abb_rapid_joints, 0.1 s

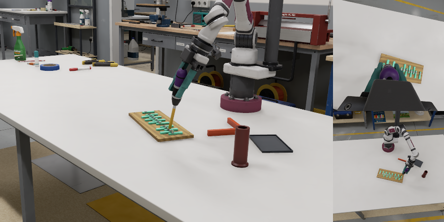R joints -27 41 80 -50 67 32, 498 130 926, 30 -34 -89, -17 -94 30, 32. Camera 1346 1030 1213, -64 -71 -27, -75 66 2
MoveAbsJ [-26.6,40.7,79.6,-49.7,66.5,32.2], vmax, fine, tool0;
g_MoveTo 32.2;

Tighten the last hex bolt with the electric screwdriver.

MoveAbsJ [-21.3,34.4,87.3,-39.7,55.5,30.2], vmax, fine, tool0;
g_MoveTo 26.4;
